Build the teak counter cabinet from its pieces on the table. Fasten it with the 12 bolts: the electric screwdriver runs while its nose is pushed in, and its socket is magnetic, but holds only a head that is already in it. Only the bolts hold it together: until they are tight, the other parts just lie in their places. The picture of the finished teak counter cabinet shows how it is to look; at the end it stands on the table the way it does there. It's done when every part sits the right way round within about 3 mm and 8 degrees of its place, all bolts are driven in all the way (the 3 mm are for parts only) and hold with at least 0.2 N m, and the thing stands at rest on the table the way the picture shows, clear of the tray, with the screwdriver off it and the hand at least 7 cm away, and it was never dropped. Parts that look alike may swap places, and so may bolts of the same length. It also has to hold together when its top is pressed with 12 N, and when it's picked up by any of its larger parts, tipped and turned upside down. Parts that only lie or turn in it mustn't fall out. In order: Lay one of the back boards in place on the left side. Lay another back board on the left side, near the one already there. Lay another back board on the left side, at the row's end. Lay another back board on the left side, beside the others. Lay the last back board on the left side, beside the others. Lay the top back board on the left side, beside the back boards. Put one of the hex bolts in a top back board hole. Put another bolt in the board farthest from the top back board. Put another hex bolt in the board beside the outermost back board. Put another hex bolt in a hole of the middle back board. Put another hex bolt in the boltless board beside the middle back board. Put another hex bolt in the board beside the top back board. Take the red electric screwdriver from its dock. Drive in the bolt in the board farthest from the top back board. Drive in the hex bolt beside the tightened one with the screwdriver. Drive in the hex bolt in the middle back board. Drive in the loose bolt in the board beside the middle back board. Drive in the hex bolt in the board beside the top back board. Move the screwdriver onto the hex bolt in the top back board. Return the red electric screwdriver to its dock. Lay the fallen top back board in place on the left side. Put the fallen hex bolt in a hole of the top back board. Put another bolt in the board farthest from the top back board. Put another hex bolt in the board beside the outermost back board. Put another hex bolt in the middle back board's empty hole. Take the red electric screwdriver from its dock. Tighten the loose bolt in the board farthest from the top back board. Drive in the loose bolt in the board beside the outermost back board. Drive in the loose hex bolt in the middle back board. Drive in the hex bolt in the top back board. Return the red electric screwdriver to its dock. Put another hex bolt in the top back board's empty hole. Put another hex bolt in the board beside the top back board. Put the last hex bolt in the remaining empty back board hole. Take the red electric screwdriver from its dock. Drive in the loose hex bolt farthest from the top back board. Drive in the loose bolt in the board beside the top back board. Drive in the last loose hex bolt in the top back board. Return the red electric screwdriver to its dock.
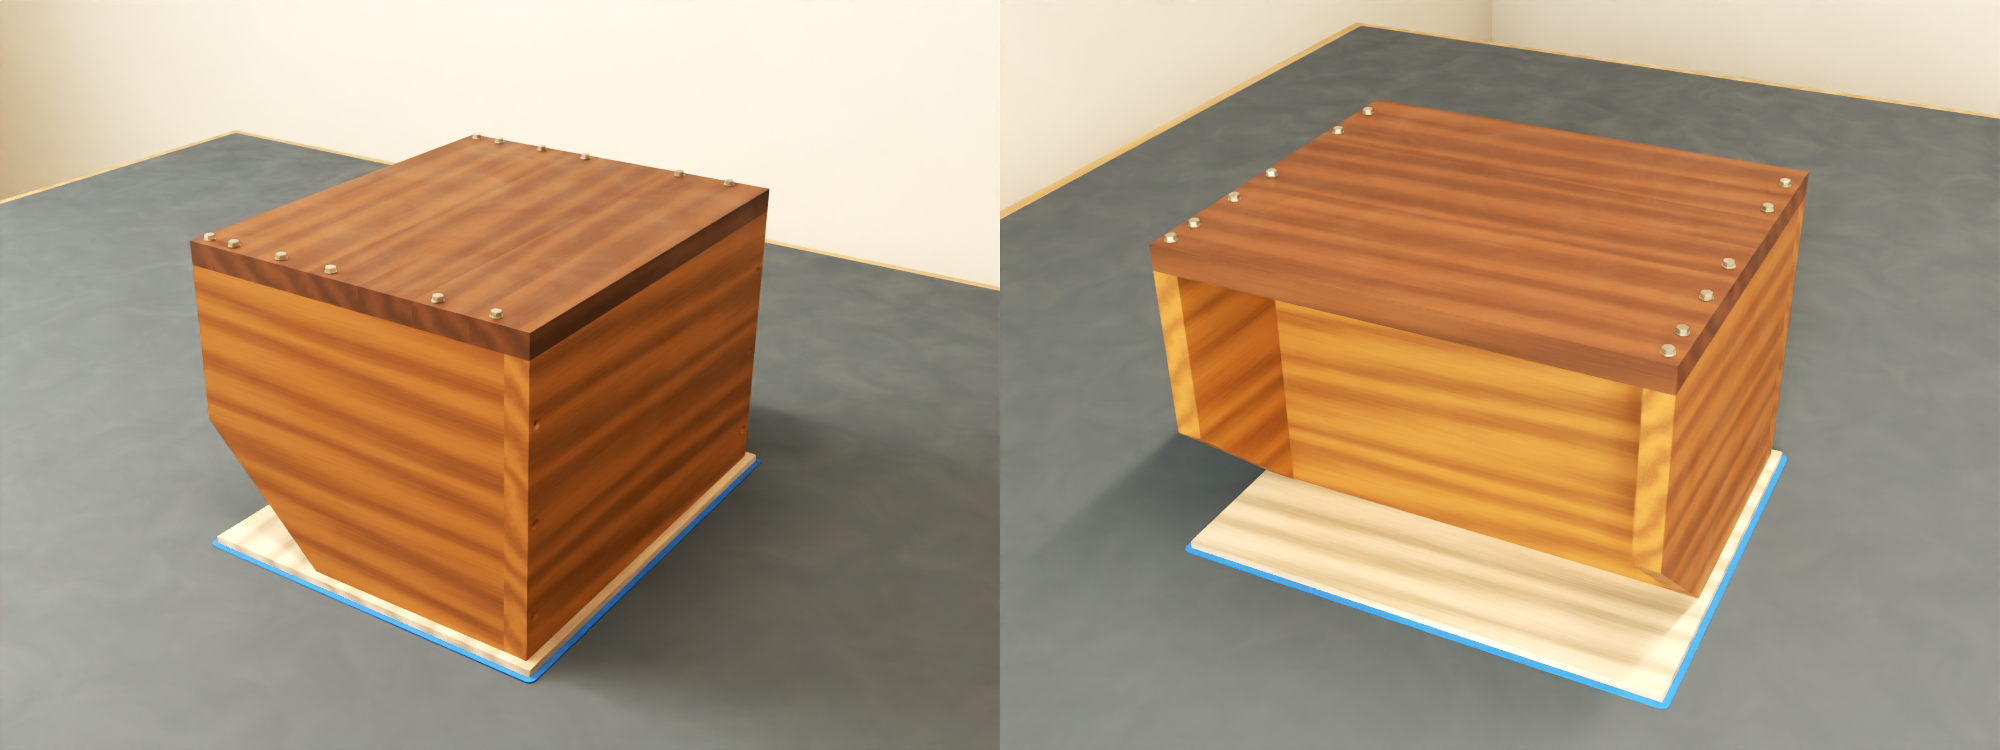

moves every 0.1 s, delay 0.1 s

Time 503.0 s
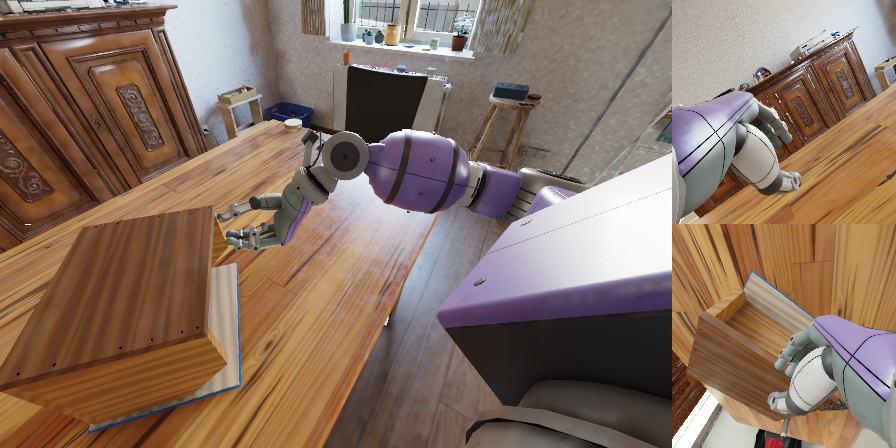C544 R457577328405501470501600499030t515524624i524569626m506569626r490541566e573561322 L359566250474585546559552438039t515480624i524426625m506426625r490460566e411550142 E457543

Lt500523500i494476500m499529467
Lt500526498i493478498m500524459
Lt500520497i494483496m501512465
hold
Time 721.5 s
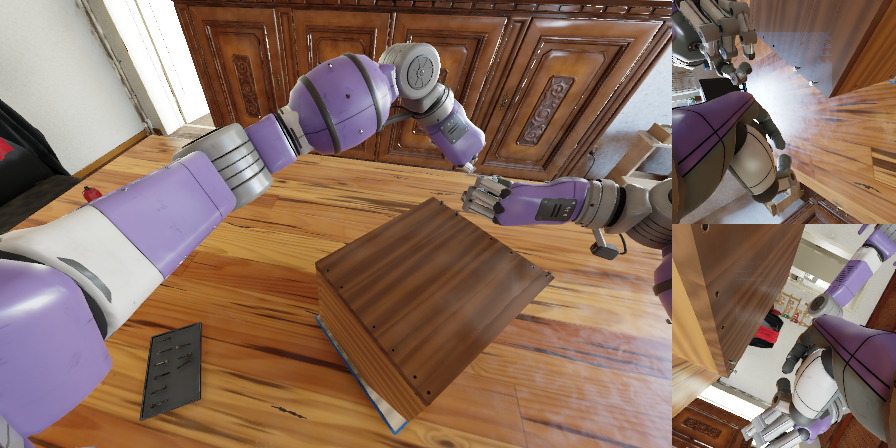C546 R558571338461523589409500460001t518535607i519559608m507544574r490540566e602568235 L560574367541564565438468571002t518466606i518441608m506457574r490460566e465551321 E528546

hold
hold
hold
hold
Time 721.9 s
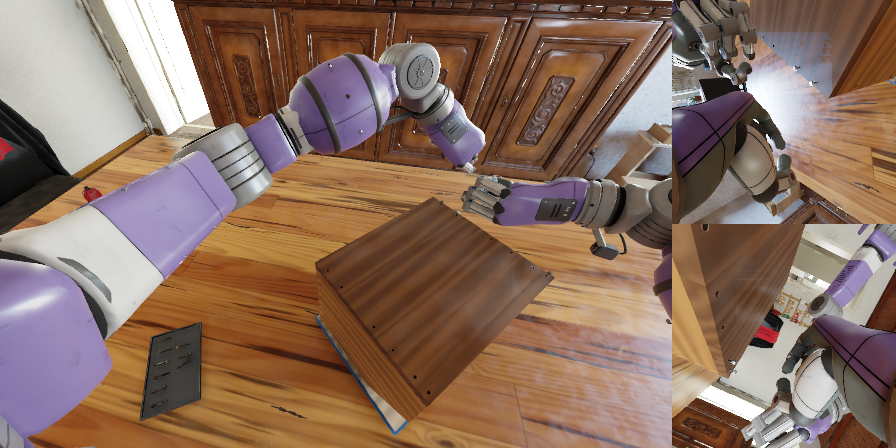C546 R558571338461523589409500460001t518535607i519559608m507544574r490540566e602568235 L560574367541564565438468571002t518466606i518441608m506457574r490460566e465551321 E528546

hold
hold
hold
hold
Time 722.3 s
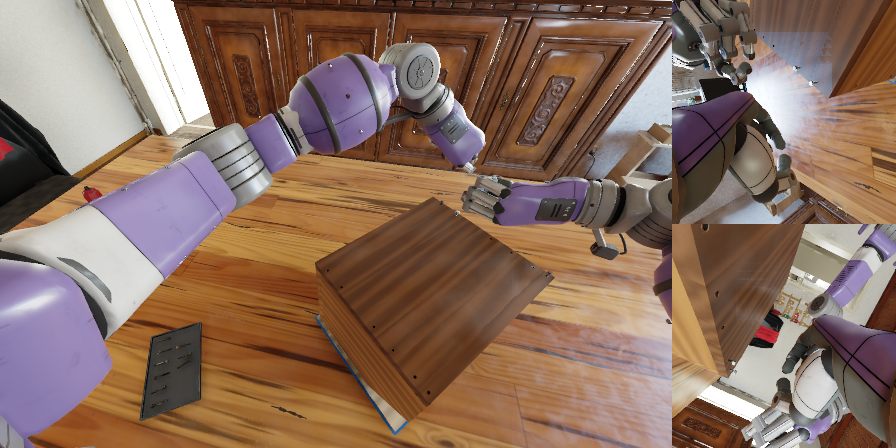C546 R558571338461523589409500460001t518535607i519559608m507544574r490540566e602568235 L560574367541564565438468571002t518466606i518441608m506457574r490460566e465551321 E528546

hold
hold
hold
hold
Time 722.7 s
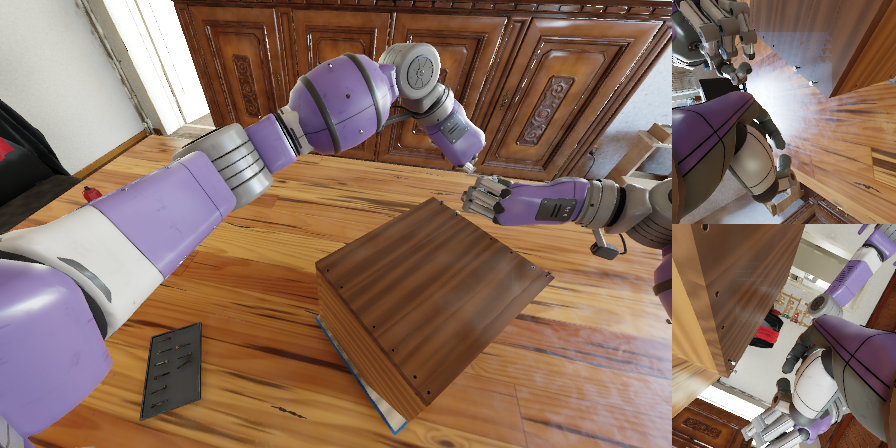C546 R558571338461523589409500460001t518535607i519559608m507544574r490540566e602568235 L560574367541564565438468571002t518466606i518441608m506457574r490460566e465551321 E528546

hold
hold
hold
hold
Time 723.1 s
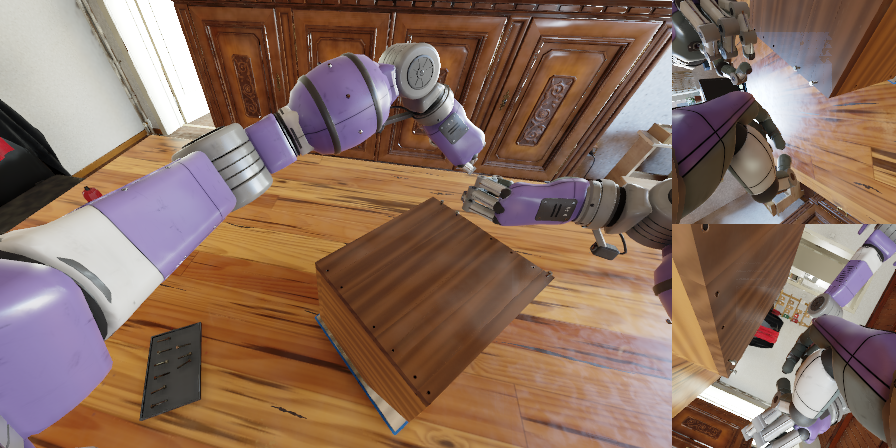C546 R558571338461523589409500460001t518535607i519559608m507544574r490540566e602568235 L560574367541564565438468571002t518466606i518441608m506457574r490460566e465551321 E528546

B498502504
B494507514
R498499500 B490514525
B485520536
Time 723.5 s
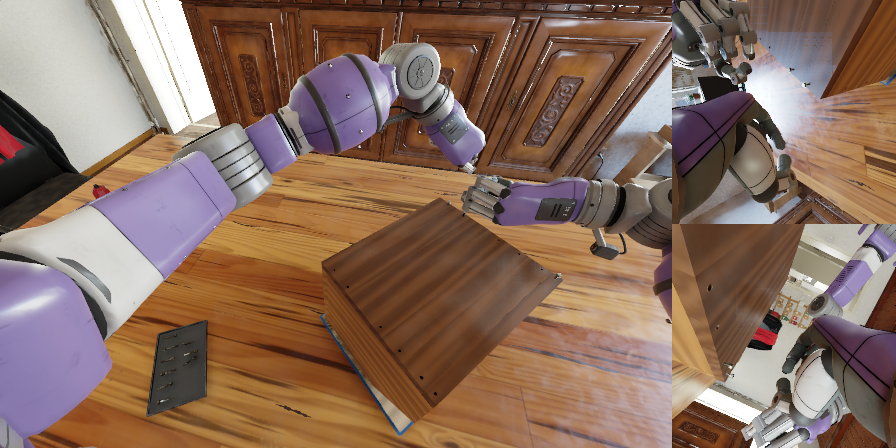C546 R558571338460523589409500459001t518535607i519559608m507544574r490540566e602568234 L559574367541564565438468571002t518466606i518441608m506457574r490460566e466551322 E527546

B481524545
B477528553
B474531558
B473532561
